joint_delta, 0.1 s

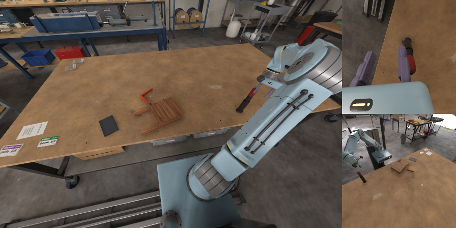R joints 65 37 25 78 -42 102 -15, 401 -399 242, -15 24 -96, 84 55 1, 46. Torso joints 456. Base. Camera 13 170 676, 60 -12 -79, -20 -98 0

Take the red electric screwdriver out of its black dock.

R478520524421456484459500
